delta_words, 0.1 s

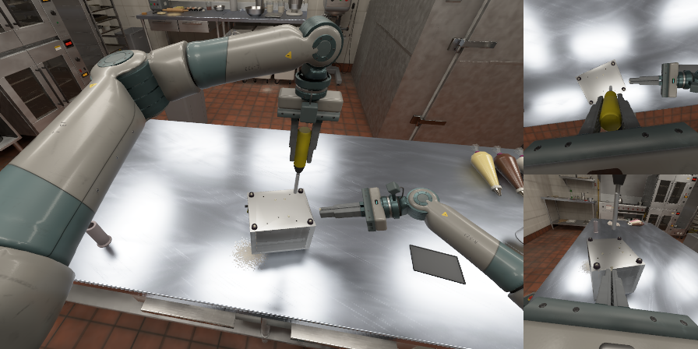R 195 578 430, -90 39 19, 23 6 97, 2. L 100 365 450, 0 100 0, 99 0 -15, 32. Camera 740, 0 69 72, 100 0 0

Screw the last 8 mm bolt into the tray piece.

R left 49 up 16 away 11 tipaway 4 ccw 3 tipleft 7 close 2 L right 10 down 10 near 1 close 10
